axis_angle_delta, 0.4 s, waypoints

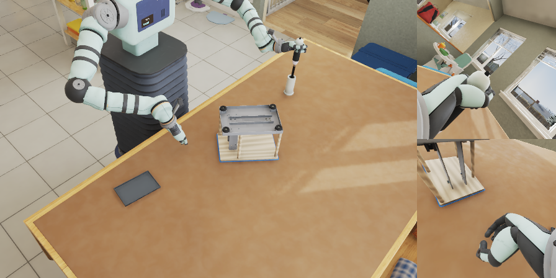R 436 -221 807, -29 50 -82, 84 -28 -46, 3, tips 15 28 91, 15 51 91, 5 37 62. L 639 338 1018, 86 -51 9, -50 -86 -6, 0, tips 30 -55 85, 17 -30 59, 5 -29 59. Base. Camera 1185 -976 1892, -44 54 -72, 77 64 1

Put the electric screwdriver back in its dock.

right position: 0.0 0.0 0.0; rotation: 0.98 0.15 0.10 0.1; gripper: 0.3; thumb: 0.0 0.0 0.0; index: 0.0 0.0 0.0; middle: 0.0 0.0 0.0
left position: 0.0 0.1 -0.8; rotation: 0.56 0.83 0.03 0.3; thumb: -0.2 -0.8 -0.6; index: 0.1 -0.8 -1.8; middle: 0.0 -1.1 -1.2
base: 0.0 0.0 0.0
